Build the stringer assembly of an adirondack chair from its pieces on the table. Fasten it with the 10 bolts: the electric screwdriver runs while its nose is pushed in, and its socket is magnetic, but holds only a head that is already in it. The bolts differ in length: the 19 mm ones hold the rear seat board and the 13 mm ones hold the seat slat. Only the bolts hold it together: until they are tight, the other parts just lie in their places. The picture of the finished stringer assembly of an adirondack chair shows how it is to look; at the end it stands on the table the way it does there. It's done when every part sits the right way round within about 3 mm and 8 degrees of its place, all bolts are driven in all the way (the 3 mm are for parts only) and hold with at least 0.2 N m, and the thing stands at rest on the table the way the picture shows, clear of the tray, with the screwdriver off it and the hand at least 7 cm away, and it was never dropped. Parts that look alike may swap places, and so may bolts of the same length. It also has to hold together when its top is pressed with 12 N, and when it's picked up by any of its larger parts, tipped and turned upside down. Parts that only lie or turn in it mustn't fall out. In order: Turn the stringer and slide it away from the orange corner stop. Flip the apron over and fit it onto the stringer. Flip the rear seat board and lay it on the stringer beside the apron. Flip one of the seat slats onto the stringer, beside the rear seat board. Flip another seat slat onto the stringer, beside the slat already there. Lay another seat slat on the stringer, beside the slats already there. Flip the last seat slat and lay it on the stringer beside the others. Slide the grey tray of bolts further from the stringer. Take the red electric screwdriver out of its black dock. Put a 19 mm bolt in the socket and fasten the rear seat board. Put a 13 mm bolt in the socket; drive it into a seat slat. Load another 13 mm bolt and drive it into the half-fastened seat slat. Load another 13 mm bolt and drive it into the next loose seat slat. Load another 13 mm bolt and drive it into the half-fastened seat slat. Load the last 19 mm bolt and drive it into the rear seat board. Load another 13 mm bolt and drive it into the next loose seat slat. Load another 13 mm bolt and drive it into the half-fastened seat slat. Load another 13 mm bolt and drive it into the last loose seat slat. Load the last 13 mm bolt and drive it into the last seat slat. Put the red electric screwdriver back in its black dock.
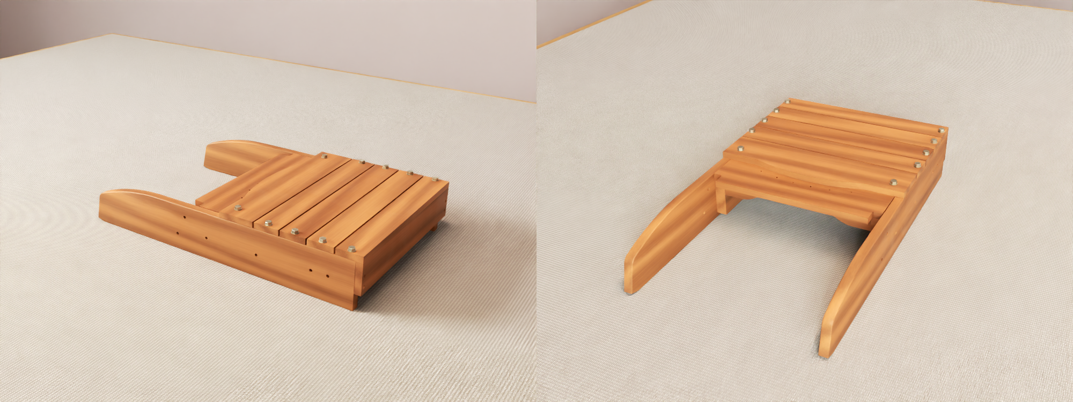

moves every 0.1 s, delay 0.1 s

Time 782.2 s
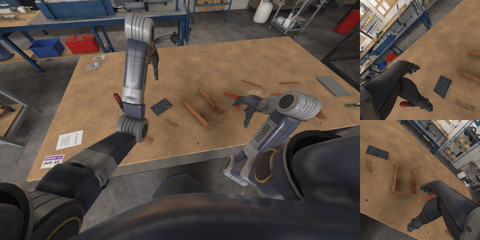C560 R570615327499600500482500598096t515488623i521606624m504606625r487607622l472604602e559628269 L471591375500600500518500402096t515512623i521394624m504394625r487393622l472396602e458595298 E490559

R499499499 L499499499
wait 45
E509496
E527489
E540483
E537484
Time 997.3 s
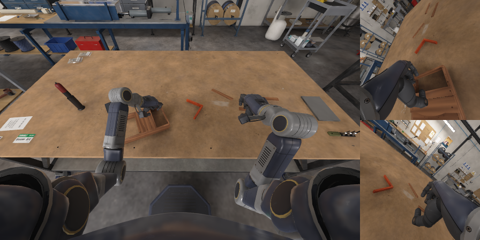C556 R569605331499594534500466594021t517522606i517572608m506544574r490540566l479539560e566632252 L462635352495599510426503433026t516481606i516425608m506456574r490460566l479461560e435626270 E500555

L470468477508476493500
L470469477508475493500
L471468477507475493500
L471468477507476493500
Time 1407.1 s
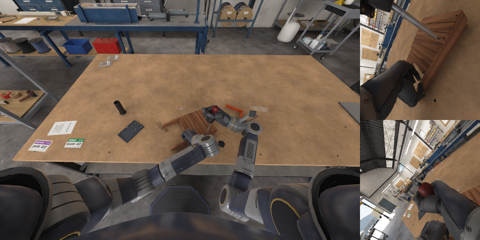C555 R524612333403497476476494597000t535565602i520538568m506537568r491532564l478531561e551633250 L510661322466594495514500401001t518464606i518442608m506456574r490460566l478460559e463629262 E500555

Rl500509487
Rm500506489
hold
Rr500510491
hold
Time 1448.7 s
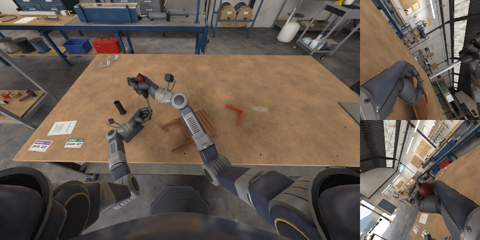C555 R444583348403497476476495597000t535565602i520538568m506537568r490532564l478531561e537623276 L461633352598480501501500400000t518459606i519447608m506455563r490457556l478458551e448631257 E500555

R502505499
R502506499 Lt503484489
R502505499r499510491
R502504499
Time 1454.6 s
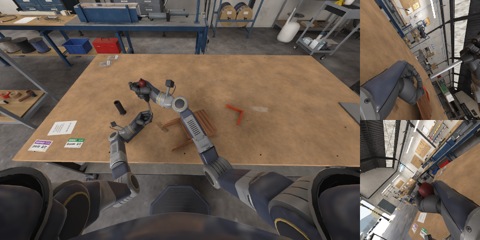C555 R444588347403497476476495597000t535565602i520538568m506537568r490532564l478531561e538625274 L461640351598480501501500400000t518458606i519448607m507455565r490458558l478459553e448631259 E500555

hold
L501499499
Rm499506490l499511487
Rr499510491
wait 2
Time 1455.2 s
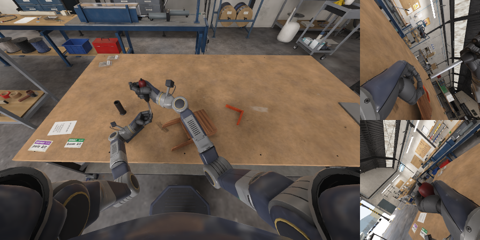C555 R444588347403497476476495597000t535565602i520538568m505537568r491532564l478531561e538625274 L461640351598480501501500400000t518458606i519448607m507455566r490458559l478459553e448631259 E500555

hold
Ll500501501
hold
Rr500509491
hold
Rm500506490
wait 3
Rr499509491
hold
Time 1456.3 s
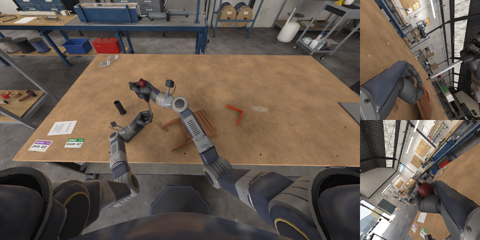C555 R444588347403497476476495597000t535565602i520538568m505537568r491532564l478531561e538625274 L461640351598480501501500400000t518458606i519448607m507455566r490458559l478460554e448631259 E500555

hold
Rm501507490
hold
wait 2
Rm500506490
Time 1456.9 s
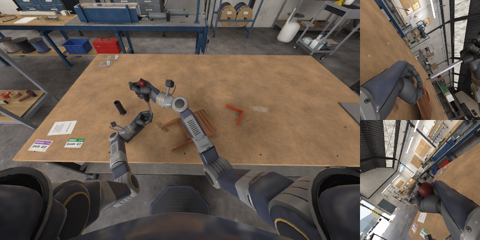C555 R444588347403497476476495597000t535565602i520538568m506537568r490532564l478531561e538625274 L461640351598480501501500400000t518458606i519448607m507455566r490458559l478460554e448631259 E500555

Rr498509491
Rt499503498
Ri502508488
R501498498 L499499499
R501496498 L497499499
R503495499 L494499499
R505494501m499506490 L491499499
R512495504t499504498 L489499499500501501500
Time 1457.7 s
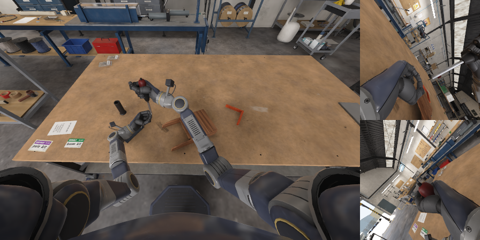C555 R444587347403497476476495597000t535565602i520538568m506537568r490532564l478531561e538625274 L460640351598480501501500400000t518458606i519448607m507455566r490458559l478460554e447631260 E500555

R521498506r499510491 L488499499500501503500i500501500
R530502509 L492499500501501508500i500502500
R536505511i501508487 L499499502501501514500
R539506512501500500500 L507498503501502522500t500499499i500501500m500500502r500500501l501500501
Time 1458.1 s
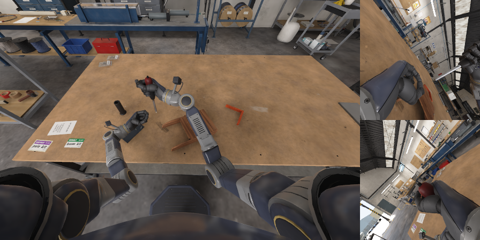C555 R452587350403497476477495597000t535565602i520538568m505537568r491532564l478531561e540625274 L455640352599485500500500400000t518458606i519448607m507455566r490458559l478460554e445630262 E500555

R540506512 L512498504501502529500t500500499i500499500m500499503r500500502l501500502
R540506512 L516499505502502533500t500504500i499495500m500501507r500503504l500500503
R540506513m500506490 L518499505502503534500t500502500i500497500m500500504r500502504l500500503
R539507513r500509491 L521499505501502534500t500505501i499495501r500502504l500500503
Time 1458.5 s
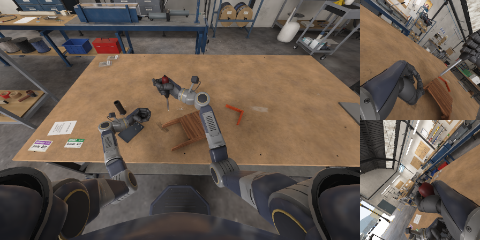C555 R469590357403497477477494597000t535565602i520538568m505537568r491532564l478531561e545626274 L459642354597526497497501400000t518459606i519447607m507455569r490459561l479460555e445631261 E500555

R539507514501499500500 L522500506500501534500t500502500i500498500m500500502
R539507514 L525503505499499534500t500503500i500497500m500501503r500500502
R540507513 L528506505498495533500t500502500i500498500r500499501l500501501
R539507512 L532509504498492533500r500499501
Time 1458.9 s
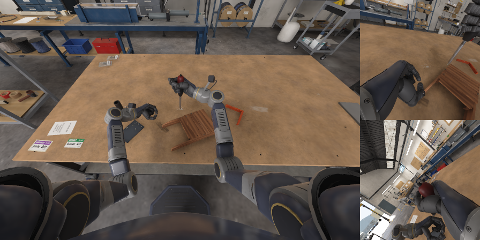C555 R486594363403496476476493597000t535565602i520538568m505537568r491532564l478531561e548625277 L467644357571570495495498400000t518463606i519443607m507456573r490461565l478460558e446631260 E500555

R539508513 L535510504497490533500
R537508513r499509491 L537511504497488533500
R535508512501500499500i501508488m501506489 L537512505497488532500
R529509510 L534513505497489530500
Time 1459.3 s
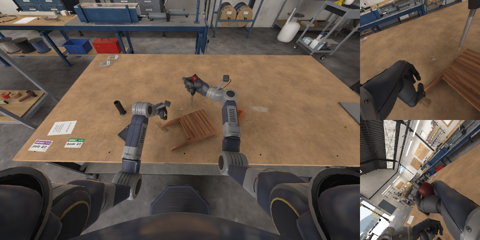C555 R503598370403496476476493597000t535565602i520538568m505537568r491532564l478531561e552622282 L480649359530595498512494401001t518464606i519441608m507457574r490460566l478461559e451630263 E500555

R522512507t499505497 L530513505498489528500
R513514503 L522513504499491522500
R505516500 L514513502499494515500
R500515498t499504497r498509491 L507513500499497508500
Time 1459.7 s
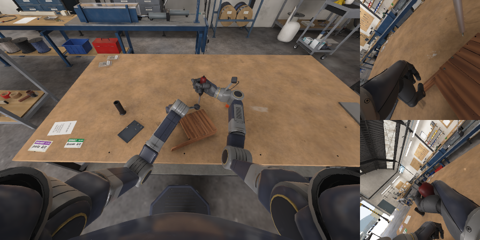C555 R513604373403496476476492597000t535565602i520538568m506537568r491532564l478531561e555620285 L492655362491599496529499404001t518465606i519441608m507457574r490460566l478461559e460624275 E500555

R498514498m500506490 L502512499
R498512498 L499510499
R499508498 L499507499
R499503499i500508487
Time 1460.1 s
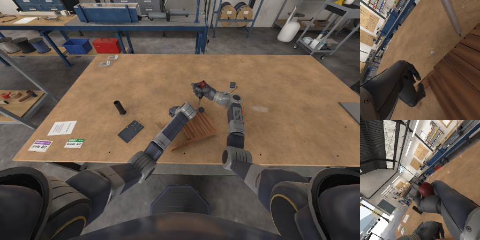C555 R513610373403496476476492597000t535566602i520538568m506537568r490532564l478531561e555620284 L493661362484599495531500405001t518465606i519441608m507457574r490460566l478461559e462622277 E500555

R499500499
Rm499506490
hold
Rl499511487
Rr499510492
Ri501508487
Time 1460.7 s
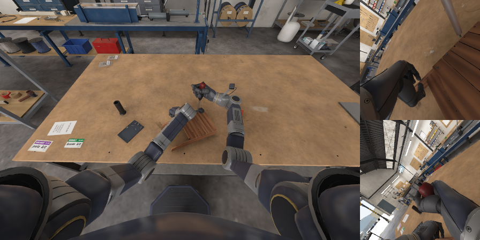C555 R513611373403497476476492597000t535566602i520538568m505537568r490532564l478531561e555620284 L493662362484599495531500405001t518465606i519441608m507457574r490460566l478461559e462623277 E500555

Rm500506490
Rr500509491
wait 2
Rt499503498i502507487
hold
Rm501506490
Rr499509491
hold
Ri501508488
hold
Rm500506490
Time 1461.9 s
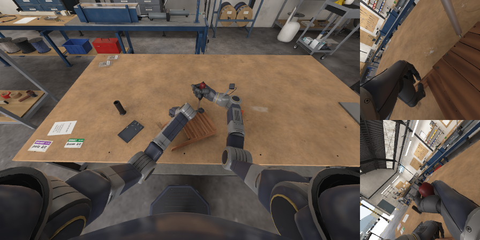C555 R513611373403497476476492597000t535565602i520538568m506537568r491532564l478531561e555620284 L493662362484599495531500405001t518465606i519441608m507457574r490460566l478461559e462623277 E500555

hold
hold
Rr498509491
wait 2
R498499498
R496500498m499506490
R493501498
R490502497
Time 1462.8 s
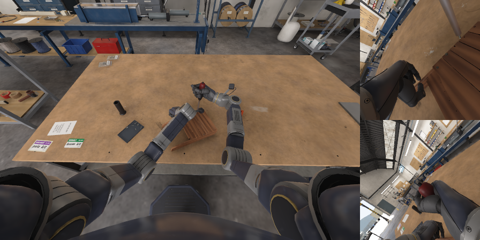C555 R512612373403497476476492597000t535565602i520538568m506537568r490532564l478531561e555621284 L493662362484599495531500405001t518465606i519441608m507457574r490460566l478461559e462623277 E500555

R490502496i501508488
R493502497
R496502498r499510491
Rm500506490
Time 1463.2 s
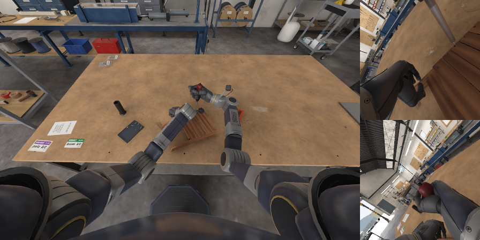C555 R509613372403497476476492597000t535565602i520538568m505537568r490532564l478531561e554621283 L493662362484599495531500405001t518465606i519441608m507457574r490460566l478461559e462623277 E500555

hold
R500499499
hold
Rr500509491
hold
Rt498504498m501506490
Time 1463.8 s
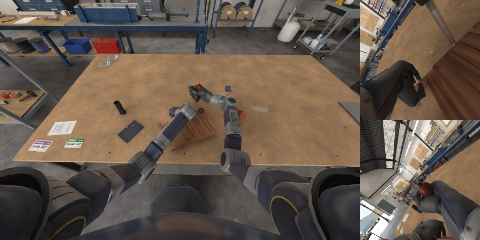C555 R509614372403497476476492597000t535565602i520538568m505537568r491532564l478531561e554621283 L493662362484599495531500405001t518465606i519441608m507457574r490460566l478461559e462623277 E500555

hold
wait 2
Rr499509491
Ri500508488m500506490
hold
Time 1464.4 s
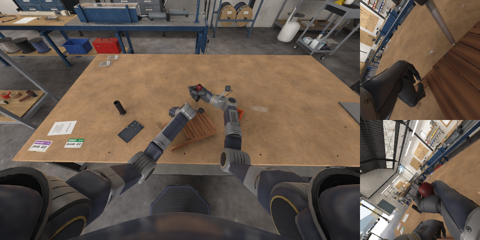C555 R509614372403497476476492597000t535565602i520538568m506537568r491532564l478531561e554621283 L493662362484599495531500405001t518465606i519441608m507457574r490460566l478461559e462623277 E500555

hold
Ri501508488
hold
Rt499504497
Rr498509492
R499499500
R499500500m499506490
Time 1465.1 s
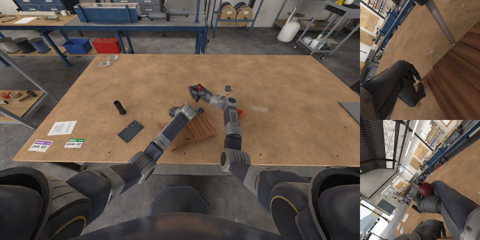C555 R509614372403497476476492597000t534565602i520538568m506537568r491532564l478531561e554621283 L493662362484599495531500405001t518465606i519441608m507457574r490460566l478461559e462623277 E500555

R499500499
R500500499
R500501499
R500501499i502508488r499509491
